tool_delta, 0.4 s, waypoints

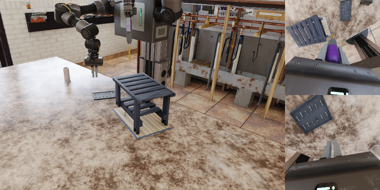R -298 517 1326, 0 100 1, -100 0 -8, 9. L -70 202 1238, 3 98 -18, 1 18 98, 33. Base. Camera 624, 1 44 90, 100 -3 0

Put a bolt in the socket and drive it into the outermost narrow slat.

R488503498499500502501 L502505493499503499467 B500500622
